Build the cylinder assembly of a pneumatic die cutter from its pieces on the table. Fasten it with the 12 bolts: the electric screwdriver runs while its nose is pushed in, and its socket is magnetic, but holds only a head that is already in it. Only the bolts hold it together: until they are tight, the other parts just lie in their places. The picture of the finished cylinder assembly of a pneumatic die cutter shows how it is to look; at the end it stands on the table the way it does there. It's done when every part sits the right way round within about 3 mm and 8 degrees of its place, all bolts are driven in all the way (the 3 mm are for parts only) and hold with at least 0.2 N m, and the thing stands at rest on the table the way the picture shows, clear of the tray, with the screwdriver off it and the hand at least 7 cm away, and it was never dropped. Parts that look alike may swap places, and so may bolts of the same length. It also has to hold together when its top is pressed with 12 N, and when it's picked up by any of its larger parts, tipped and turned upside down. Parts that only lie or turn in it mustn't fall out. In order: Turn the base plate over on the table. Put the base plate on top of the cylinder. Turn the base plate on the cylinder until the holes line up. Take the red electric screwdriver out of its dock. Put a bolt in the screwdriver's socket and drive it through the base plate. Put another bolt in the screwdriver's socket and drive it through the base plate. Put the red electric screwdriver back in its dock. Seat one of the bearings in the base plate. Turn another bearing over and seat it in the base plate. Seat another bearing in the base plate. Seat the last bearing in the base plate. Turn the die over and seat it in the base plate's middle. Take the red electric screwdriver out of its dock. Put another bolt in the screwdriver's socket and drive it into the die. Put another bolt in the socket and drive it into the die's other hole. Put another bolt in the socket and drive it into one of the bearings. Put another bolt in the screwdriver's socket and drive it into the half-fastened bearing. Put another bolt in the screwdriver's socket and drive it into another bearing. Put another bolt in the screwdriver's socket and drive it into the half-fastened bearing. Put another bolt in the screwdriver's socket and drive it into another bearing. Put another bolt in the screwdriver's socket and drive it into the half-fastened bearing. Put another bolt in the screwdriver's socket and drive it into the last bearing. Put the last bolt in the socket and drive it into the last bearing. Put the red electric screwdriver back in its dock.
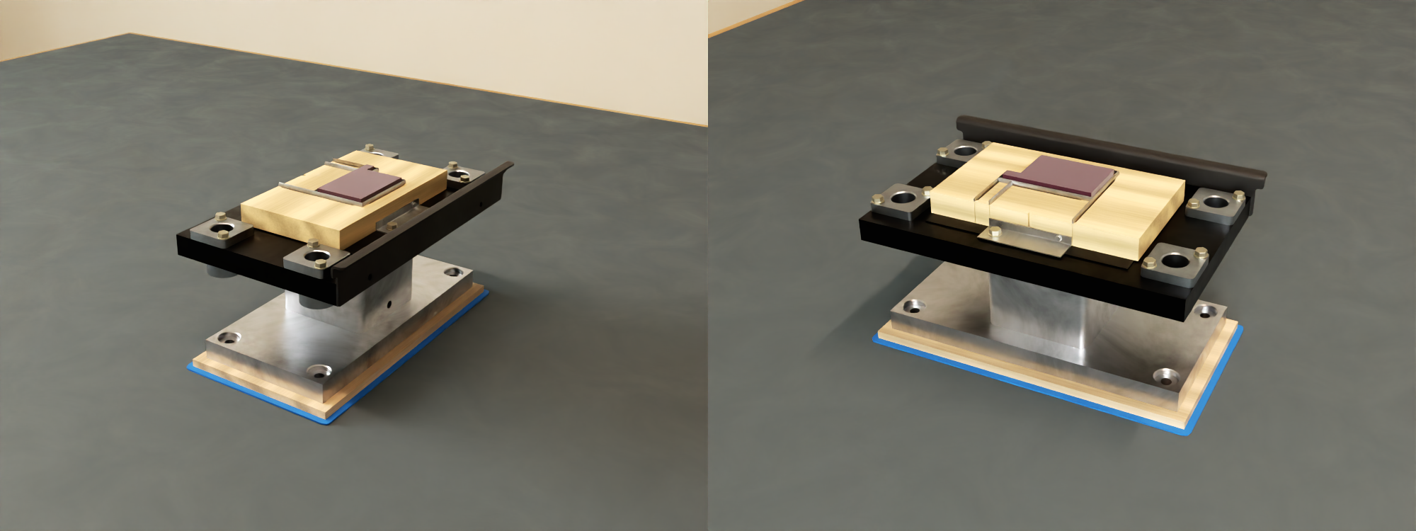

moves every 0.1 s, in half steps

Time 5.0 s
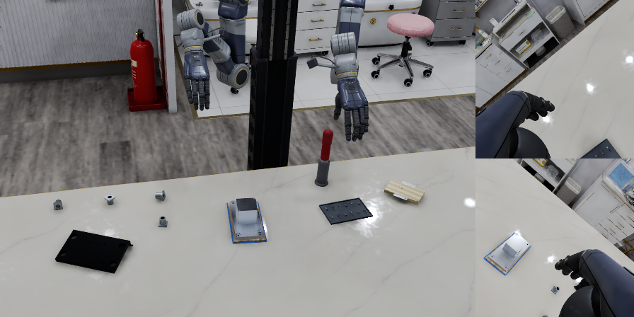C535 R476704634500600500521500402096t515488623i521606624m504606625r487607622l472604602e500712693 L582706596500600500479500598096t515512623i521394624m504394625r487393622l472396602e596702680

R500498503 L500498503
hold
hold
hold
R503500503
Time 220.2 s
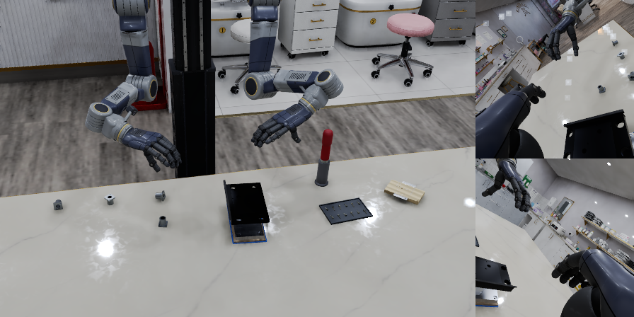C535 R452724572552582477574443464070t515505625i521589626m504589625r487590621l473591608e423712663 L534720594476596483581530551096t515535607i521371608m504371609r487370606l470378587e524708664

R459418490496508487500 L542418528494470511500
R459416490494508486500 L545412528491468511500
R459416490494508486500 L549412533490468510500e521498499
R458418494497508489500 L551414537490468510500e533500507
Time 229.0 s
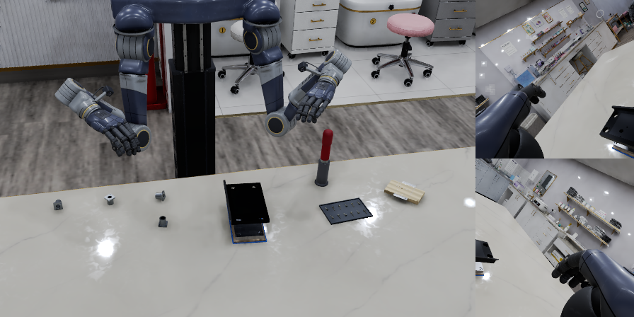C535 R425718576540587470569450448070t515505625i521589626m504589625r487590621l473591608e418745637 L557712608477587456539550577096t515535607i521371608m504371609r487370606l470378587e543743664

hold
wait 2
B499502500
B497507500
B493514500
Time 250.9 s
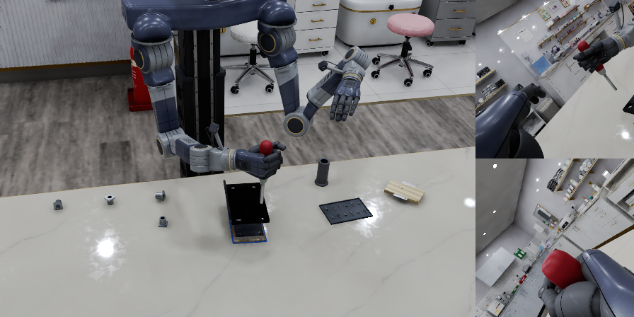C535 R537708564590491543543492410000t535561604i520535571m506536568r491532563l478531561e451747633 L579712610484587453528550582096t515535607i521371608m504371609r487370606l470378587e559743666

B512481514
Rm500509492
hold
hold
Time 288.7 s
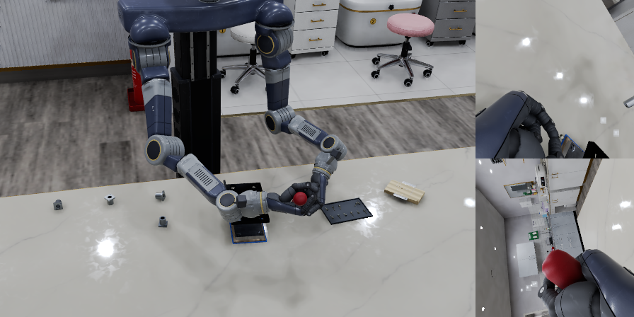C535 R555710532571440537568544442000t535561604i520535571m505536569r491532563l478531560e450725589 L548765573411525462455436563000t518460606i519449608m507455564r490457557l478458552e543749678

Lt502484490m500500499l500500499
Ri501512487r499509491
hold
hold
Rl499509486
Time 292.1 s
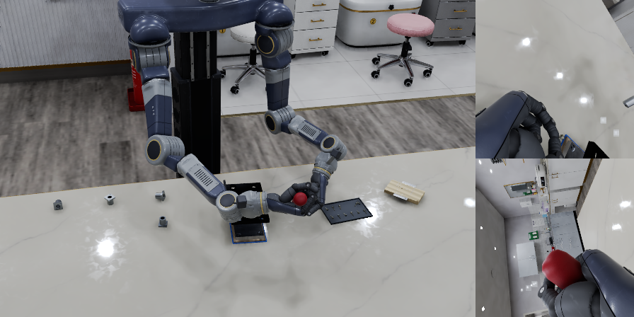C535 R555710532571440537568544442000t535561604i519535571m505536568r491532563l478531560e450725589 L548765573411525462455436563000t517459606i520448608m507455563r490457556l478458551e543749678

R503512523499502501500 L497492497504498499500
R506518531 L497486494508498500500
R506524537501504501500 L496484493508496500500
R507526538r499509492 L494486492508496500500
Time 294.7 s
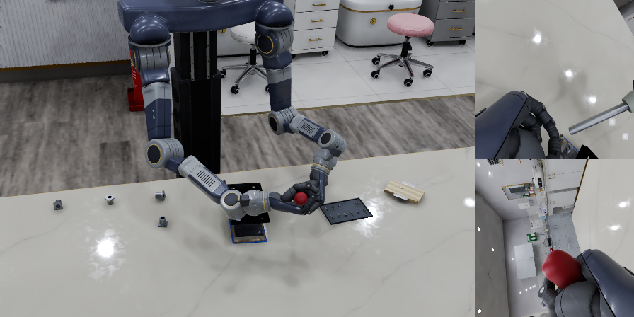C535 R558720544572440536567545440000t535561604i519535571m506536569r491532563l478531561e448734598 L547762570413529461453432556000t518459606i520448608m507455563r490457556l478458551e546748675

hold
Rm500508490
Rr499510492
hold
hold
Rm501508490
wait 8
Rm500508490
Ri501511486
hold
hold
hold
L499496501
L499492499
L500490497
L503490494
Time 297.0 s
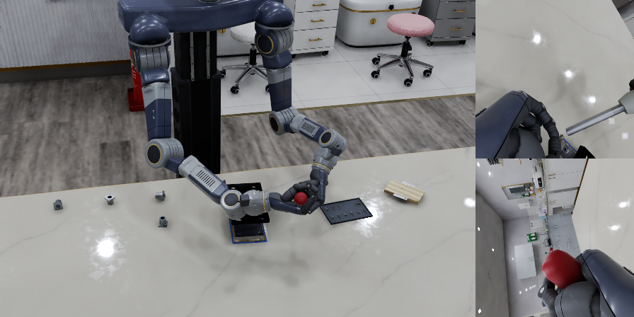C535 R558720544572440536567545440000t535561604i519535571m506536569r491532563l478531561e448734598 L548760570413529461453432556000t518459606i520448608m507455563r490457556l478458551e547748675

L501490493
Ri502512487 L500492497
L497496500
L499496499
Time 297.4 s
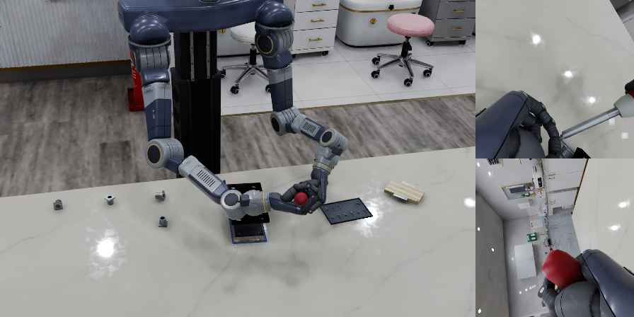C535 R558720544572440536567545440000t535561604i520535571m506536569r491532563l478531561e448734598 L548759568413529461453432555000t518459606i520449608m507455563r490457556l478458551e548748674

hold
R499498504501502501500
Rm499507489
hold
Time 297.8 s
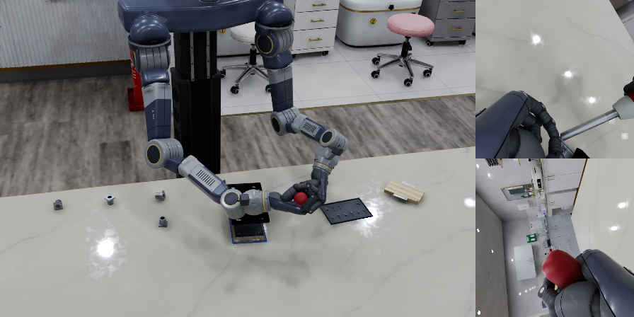C535 R558720544572440535566545440000t535561604i520535571m505535568r491532563l478531561e448734598 L548759568413529461453432556000t518460606i520449608m507455563r490457556l478458551e548748673

R499496501
Rm500508490
Rr499509491 L499498501
Rl500510485
hold
hold
Rm500508491
hold
hold
hold
hold
hold
Rr499510492
hold
hold
hold
Rm501508491
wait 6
Rm500508491
hold
hold
hold
R499498501499500501500
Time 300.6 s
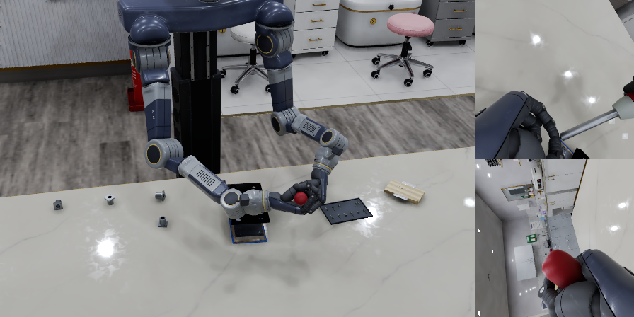C535 R558720544572440535566545440000t535561604i520535571m506536568r491532563l478531560e448734598 L548759568413529461453432556000t518460606i520449608m507455563r490457556l478458551e549748673

Ri501512486
hold
Rm499509491
hold
hold
Rm500508491
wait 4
Ri502512487m501507490
hold
Lt504485491
hold
Rm500507490
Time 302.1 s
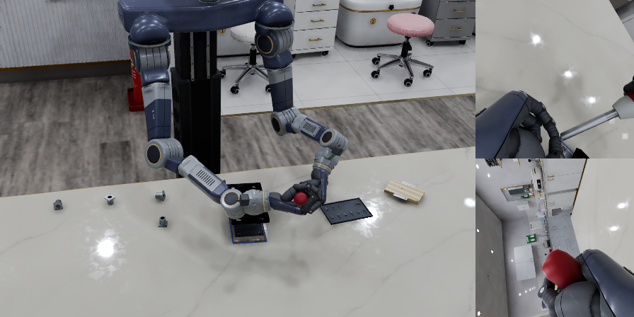C535 R558720544573440534566545440000t535561604i520535571m506536569r491532563l478531560e448734598 L548759568413529461453432556000t518459606i520448608m507455563r490457556l478458551e549748673

hold
Rl501510486
Rm500507489r500509491 Lt503486492i502513490
Lt502494497i501507496
Lt500501500i500499500
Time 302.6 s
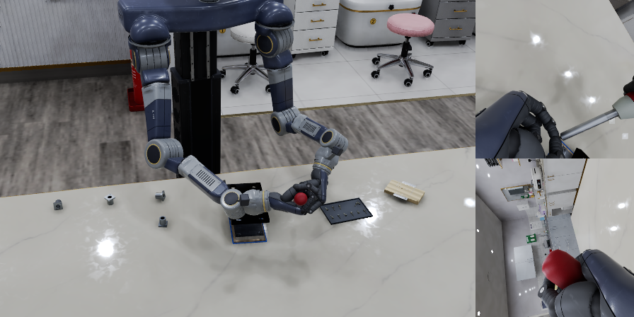C535 R558720544573440534566545440000t535561604i520535571m506535568r491532563l479531561e448734598 L548759568413529461453432556000t519459607i520448608m507455563r490457556l478458551e549748673

Rm500508490 Lt500502500i500498500
Rl500510486 Lt500504500i500497500
Lt500505500i500496500
Lt500507501i499492500m500501504r500502502l500501501
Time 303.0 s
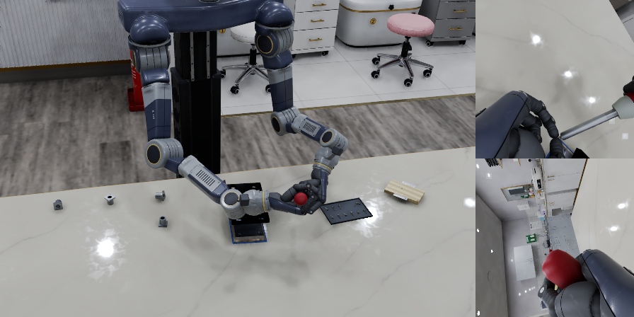C535 R558720544573441535566545440000t535561604i520535571m506535568r491532563l478531561e448734598 L548759568413529461453432556000t519463607i520445608m507455563r490457556l478458551e549748673

Lt499505500m500502507r500502506l501502505
Rr499509492 Lm500501508r500500505l501501504
Rm500508491 Li499498500m500500506r500500503l501501503
Rl499509486 Lm500499504r500500502l500500502
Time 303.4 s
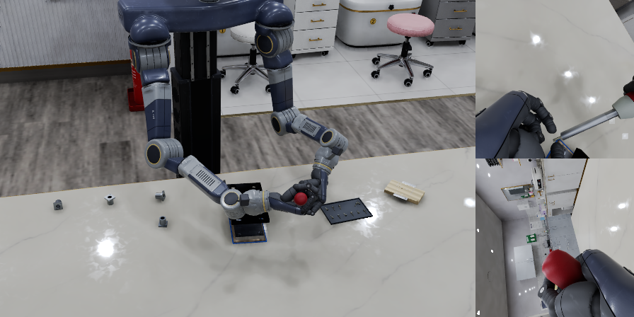C535 R558720544572441535566545440000t535561604i520535571m506535568r491532563l478531561e448734598 L548759568413529461453432556005t518468607i519439608m507457571r490459561l478460555e549748673

Lm500500503r500500502
Lr500500502l500500502
R499494501 Lr500500502
R497492500 Lr500500502l501500502
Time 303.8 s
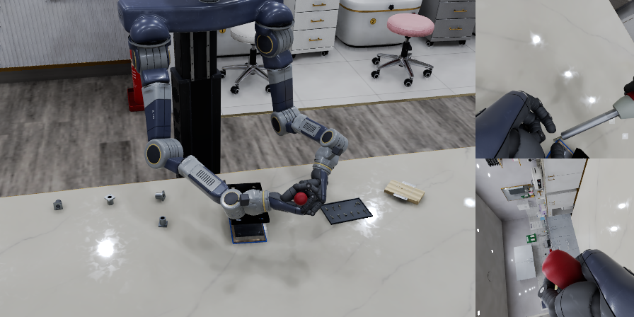C535 R558720543572441535566545440000t535561604i520535571m506536568r491532563l478531560e448734598 L548759568413529461453432556006t518468607i518438608m507457574r490459564l478461557e549748673

R494488497 L499500504r500500502
R492484497496498501500 L499502507
R483478506490496501500l500510486 L499504510499502499500r500501501l500500501
R474474520484496504500 L499506513496506496500
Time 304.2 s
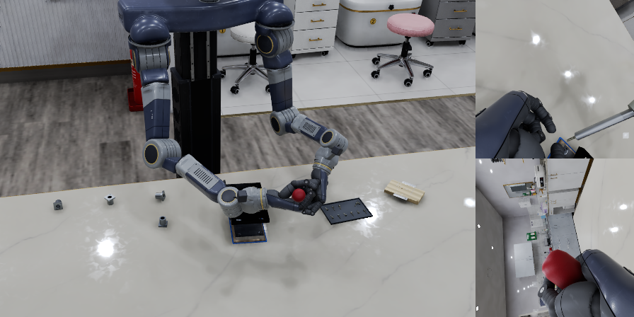C535 R555716544572443539567543439000t535561604i520535571m506536568r491532563l478531560e447734597 L548760569412529462453432557006t518468607i518438608m507457574r490460566l479460559e548748674

R460472540476494507500r499509492e455508503 L499504513490514487500
R449470556467492507500 L497500511483522480500
R446470565465490507500 L496492510477530474500
R449470568465488507500e452506511 L496486510472536469500e518494499
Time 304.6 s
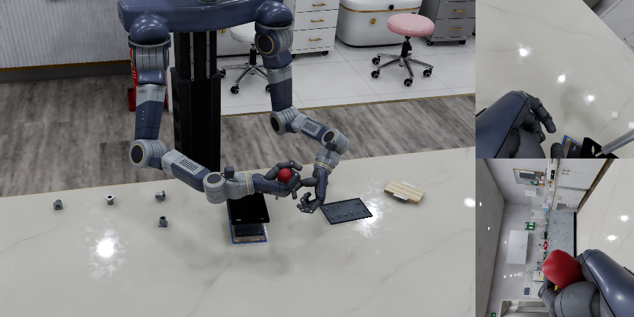C535 R545711556572458555568531434000t535561604i520535571m506536568r491532563l478531560e436737600 L548760572412539474455449574006t518468607i518438608m507457574r490460566l479461559e548748675

R450474569463482503500 L496484510472538466500
R448480575462474498500 L494486508472538466500
R450490578462468493500 L493486507472540466500
R455496573465464490500l501510486e490496496 L493486510472538466500
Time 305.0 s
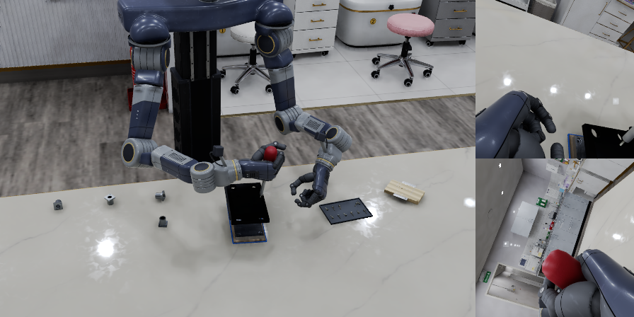C535 R534708573559474577581512442000t535561604i520535571m506536568r491532563l478531560e429738603 L547758574419557488471477593006t518468607i518438608m507457574r490460566l479460559e551747674

R457502573468462487500i501512486 L493486510470538467500
R456506575469462486500 L493486510470538467500
R464510566475466489500 L491486511472538466500
R474514551479472493500 L491486511472538466500
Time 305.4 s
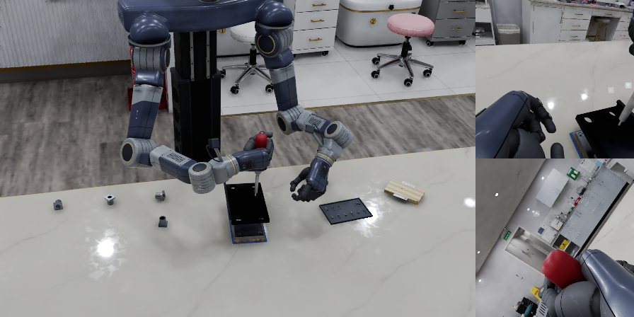C535 R525711588536487592593496463000t535561604i519535571m506536568r491532563l478531561e428738603 L546756576433574495496503600006t518468607i518438608m507457574r490460566l479460559e554746673

R484518532486482494500 L491486511470540467500
R491522517492490497500e500498494 L491484511470540467500
R494520508m499509492l500510486 L491484511472538466500
R497512503497498500500 L490486513472538466500
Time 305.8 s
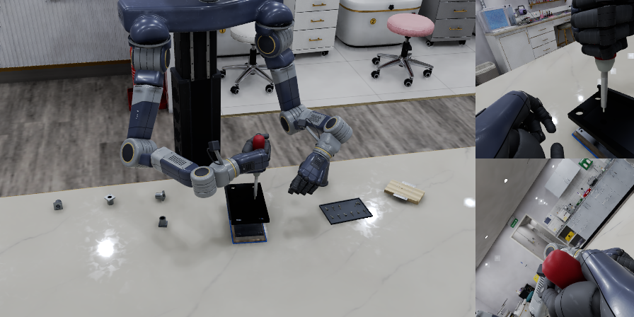C535 R523716591530491595595492470000t535561604i519535571m505536569r491532563l478531561e428738603 L545753578453588494529521593006t518468607i518438608m507457574r490460566l479460559e556745672

R499506501 L490486513470538467500
L490488516470538467500
Rm500507490 L490488516475536469500
L493490513477532472500
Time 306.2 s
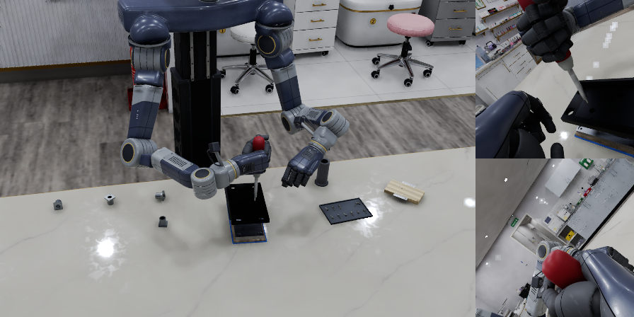C535 R523716591529491595595492470000t535561604i519535571m505536569r491532563l478531561e428738603 L544751581472595485559529576006t518468607i518438608m507457574r490460566l479460559e557745672

Rl499509486 L496492510482524479500
Rm501507490 L496496507487516487500
L496498504493510493500
hold
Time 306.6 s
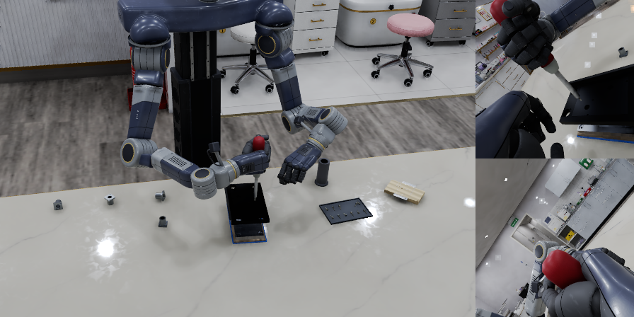C535 R523716591529491595595492470000t535561604i519535571m506536569r491532563l478531560e428738603 L544750582479596480569529566006t518468607i518438608m507457574r490460566l479460559e558745672

Ri502512487
Rm500507489
Rl500510486
hold
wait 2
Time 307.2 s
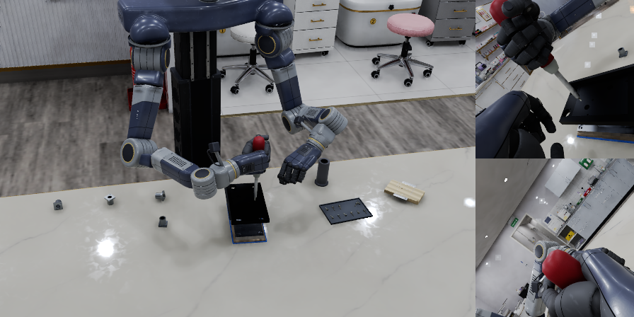C535 R523716591529491595595492470000t535561604i520535571m506535568r491532563l478531560e428738603 L544750582479596480569529566006t518468607i518438608m507457574r490460566l479460559e558745672

hold
Rl500510486
hold
hold
Rm500508491
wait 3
Rl501510486
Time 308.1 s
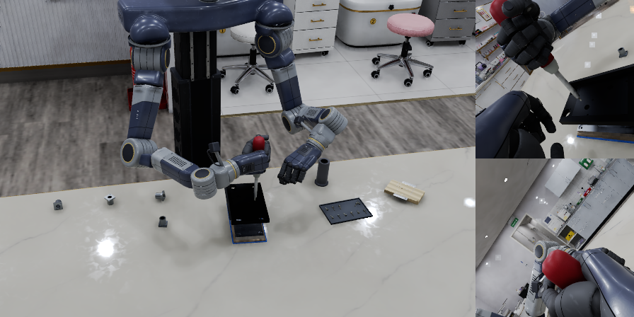C535 R523716591529491595595492470000t535561604i520535571m506536568r491532563l478531560e428738603 L544750582479596480569529566006t518468607i518438608m507457574r490460566l479460559e558745672

hold
hold
hold
Ri502511486
hold
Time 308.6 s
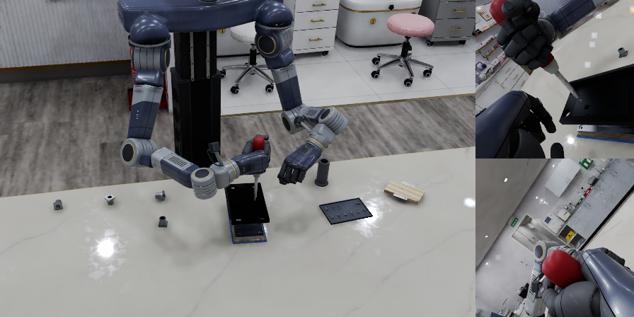C535 R523716591529491595595492470000t535561604i520535571m506536568r491532563l478531561e428738603 L544750582479596480569529566006t518468607i518438608m507457574r490460566l479460559e558745672

Rl500510486
hold
hold
hold
hold
hold
Rl499509486
hold
hold
hold
hold
hold
Rl500510486
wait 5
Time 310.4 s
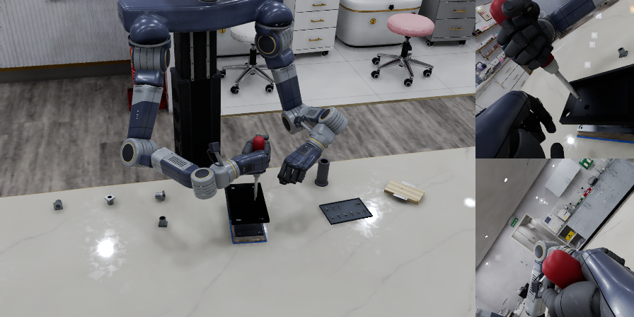C535 R523716591529491595595492470000t535561604i520535571m506536568r491532563l478531560e428738603 L544750582479596480569529566006t518468607i518438608m507457574r490460566l479460559e558745672

hold
Ri501512487
hold
Rl501510486
Rt499503498
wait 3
Rm500509492
hold
Rl500510486
hold
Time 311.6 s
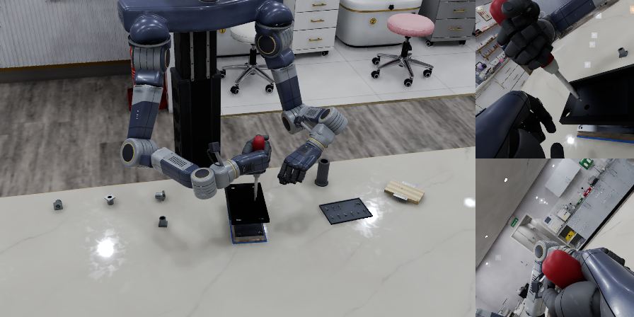C535 R523716591529491595595492470000t535562604i519535571m505536569r491532563l478531561e428738603 L544750582479596480569529566006t518468607i518438608m507457574r490460566l479460559e558745672

Rm500507490
Ri502511486
hold
hold
Rm500507489
Rl499509486
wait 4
R497502503499500499500
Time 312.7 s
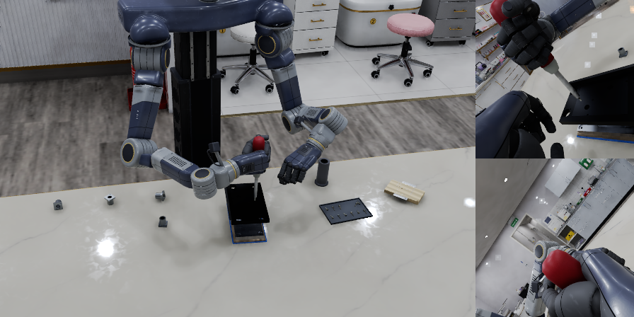C535 R523716591529491595595492470000t535561604i520535571m505536569r491532563l478531560e428738603 L544750582479596480569529566006t518468607i518438608m507457574r490460566l479460559e558745672

R497508503l500510486
R496510501
R496510501500500500500
R497512500
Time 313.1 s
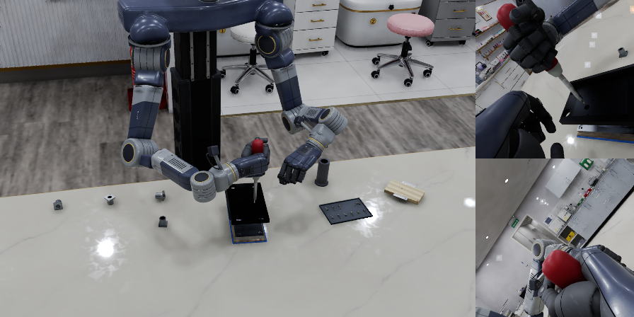C535 R523719591530490595595492470000t535562604i520535571m505536569r491532563l478531560e428739604 L544750582479596480569529566006t518468607i518438608m507457574r490460566l479461559e558745672

R500512500499500499500
R500512500500500497500
R499510501
R499504501l501510486
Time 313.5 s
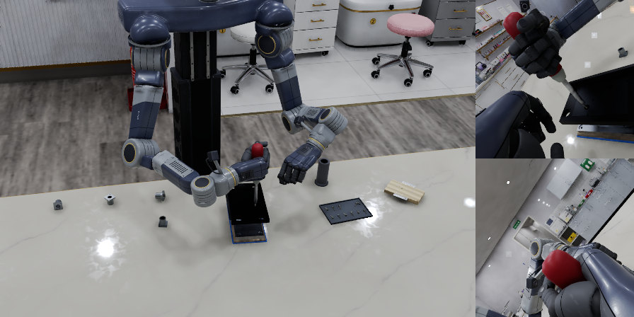C535 R523722590529489595595490470000t535562604i520535571m505536569r491532563l478531560e429739605 L544750581479596480569529566006t518468607i518438608m507457574r490460566l479460559e558745672

R499500501
Ri501512487
hold
hold
hold
Rl500510486
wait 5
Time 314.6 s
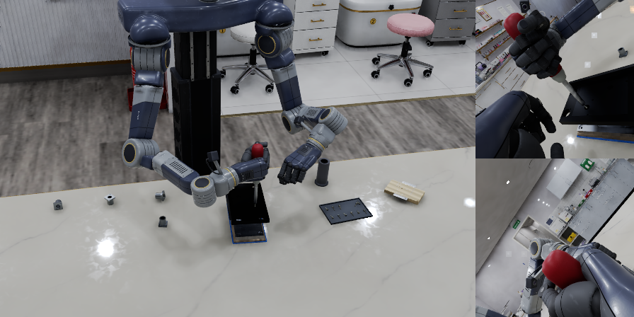C535 R523722590529489595595490470000t535562604i520535571m505536568r491532563l478531561e429739605 L544750582479596480569529566006t518468607i518438608m507457574r490460566l479461559e558745672

Ri502512487
hold
hold
Rl499509486
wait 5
Rl500510486
hold
hold
hold
Rm501508490l500510486
Ri502511486
hold
hold
hold
hold
Rm500508491
hold
hold
hold
